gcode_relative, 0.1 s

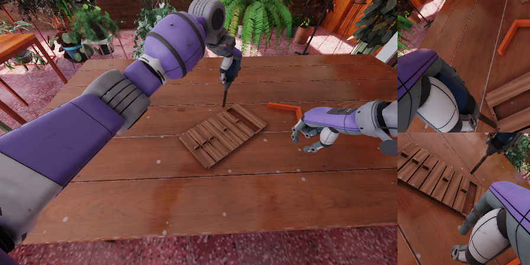R 483 -197 133, 0 0 -100, 71 71 0, 9, tips 15 30 124, 15 64 125, 7 44 74, -10 40 66. L 699 28 164, -3 0 -100, -82 57 3, 27, tips 15 -27 124, 20 -69 125, 4 -69 124, -12 -66 122. Base. Head 13 50. Camera 182 17 472, 63 14 -77, 22 -97 0

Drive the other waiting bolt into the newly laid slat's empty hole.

T1 G91 G1 X0.0 Y0.0 Z0.0 A0.0 B0.0 C0.0 S8.8
T2 G91 G1 X-0.8 Y0.2 Z-2.4 A0.0 B0.0 C0.0 S12.1
